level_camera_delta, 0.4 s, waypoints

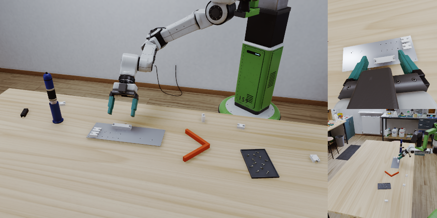R -179 638 997, -13 71 -69, -98 -1 18, 88. Base. Camera 721, 0 53 85, 100 0 0

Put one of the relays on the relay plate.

R500500500 B508497500
